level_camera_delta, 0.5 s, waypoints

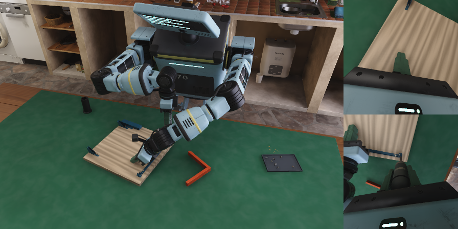R -27 733 935, 0 100 1, 10 0 99, 35. L -176 859 810, -65 74 18, 28 0 96, 0. Base. Camera 889, -1 60 80, 100 1 0

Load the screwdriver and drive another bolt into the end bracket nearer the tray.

R502501500500500500490 L500504500500500499501
